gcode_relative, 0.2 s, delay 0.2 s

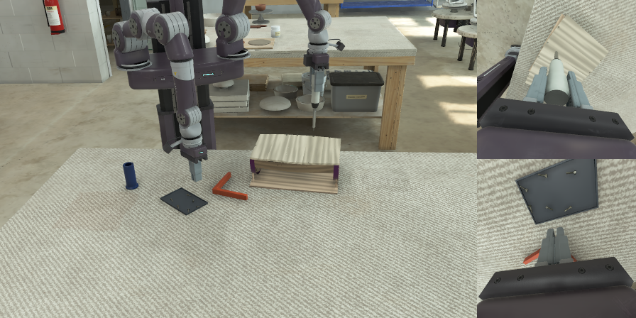R 399 -33 84, 4 2 -100, -91 -42 -5, 4. L 317 428 327, 0 -1 -100, 100 -4 0, 34. Base. Camera 1728 -163 841, -87 18 -46, 23 97 -4

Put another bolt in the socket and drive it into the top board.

T1 G91 G1 X1.1 Y-1.0 Z-2.5 A-0.6 B1.1 C4.5 S7.2
T2 G91 G1 X-0.2 Y6.7 Z-1.7 A-0.1 B0.0 C-0.5 S24.0
